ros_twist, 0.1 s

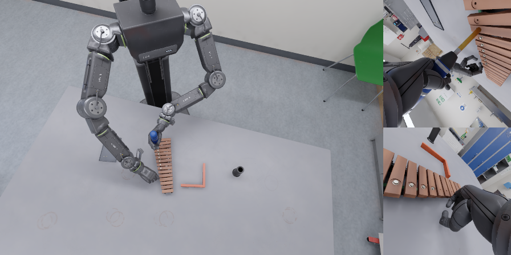R 615 -230 12, 11 8 -99, 79 60 14, 3, tips 15 28 90, 15 51 92, 6 37 62, -8 34 55, -18 33 50. L 513 -158 150, 98 -17 -13, 19 96 22, 0, tips 15 -48 101, 18 -60 104, 4 -34 103, -10 -49 102, -22 -47 91. Base. Camera 851 -162 1137, -35 19 -92, 38 92 5

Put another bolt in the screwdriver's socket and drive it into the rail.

right_twist: {linear: {x: 0.000, y: 0.000, z: 0.000}, angular: {x: 0.00, y: 0.00, z: 0.00}}
right_gripper: {position: 0.003}
right_thumb: {thumb_x: 0.000, thumb_y: 0.000, thumb_z: 0.000}
right_index: {index_x: 0.000, index_y: 0.000, index_z: 0.000}
right_middle: {middle_x: 0.000, middle_y: 0.000, middle_z: 0.000}
right_ring: {ring_x: 0.000, ring_y: 0.000, ring_z: 0.000}
right_little: {little_x: 0.000, little_y: 0.000, little_z: 0.000}
left_twist: {linear: {x: 0.000, y: 0.000, z: 0.000}, angular: {x: 0.00, y: 0.00, z: 0.00}}
left_gripper: {position: 0.000}
left_thumb: {thumb_x: 0.000, thumb_y: 0.000, thumb_z: 0.000}
left_index: {index_x: 0.000, index_y: 0.000, index_z: 0.000}
left_middle: {middle_x: 0.000, middle_y: 0.000, middle_z: 0.000}
left_ring: {ring_x: 0.000, ring_y: 0.000, ring_z: 0.000}
left_little: {little_x: 0.000, little_y: 0.000, little_z: 0.000}
cmd_vel: {linear: {x: 0.000, y: 0.000}, angular: {z: 0.00}}
